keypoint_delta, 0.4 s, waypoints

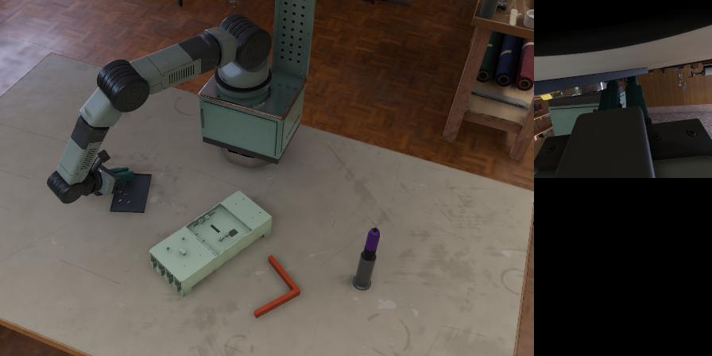R -359 1325 1290, 55 48 68, -78 0 63, 12. Camera 1347, 3 72 70, 100 -4 0

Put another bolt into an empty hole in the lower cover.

R500500500496500503503500497
